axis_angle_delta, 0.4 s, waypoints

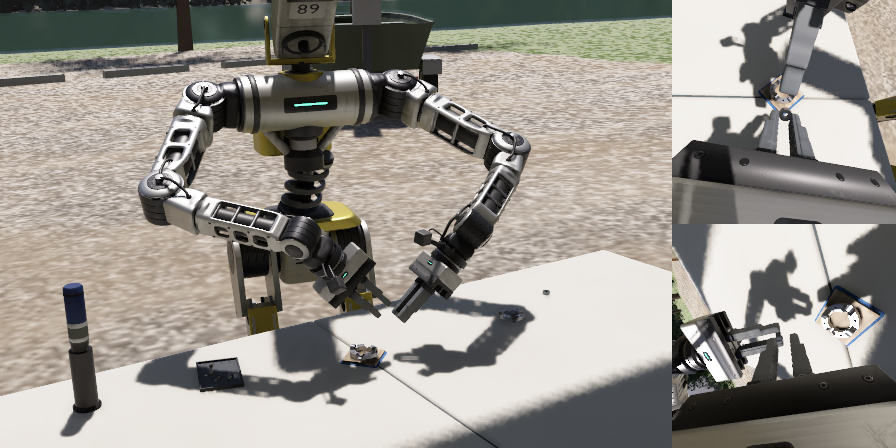R 475 18 861, 1 70 -72, -1 -72 -70, 18. L 471 64 838, -1 -70 -71, -100 1 0, 15. Base. Camera 1839 -477 1435, -92 28 -27, 30 95 -3

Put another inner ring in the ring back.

right position: -0.1 0.5 -0.1; rotation: 0.70 -0.22 0.68 1.0
left position: 0.1 -0.4 -0.4; rotation: -0.83 -0.53 -0.20 0.5; gripper: 0.8
base: 0.0 0.0 0.0
